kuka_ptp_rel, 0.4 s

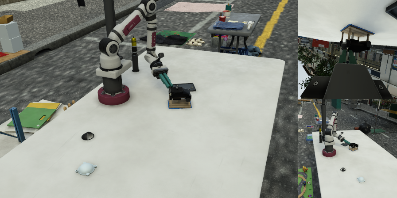R joints -62 52 133 -102 82 -21, 292 78 849, 71 -62 -34, 64 76 -5, 8. Camera 815 -1242 1535, -39 79 -47, 91 42 -4

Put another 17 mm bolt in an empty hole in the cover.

PTP_REL {A1 -0.07, A2 0.19, A3 -0.01, A4 0.02, A5 -0.05, A6 0.21}
GRIP(0.3)
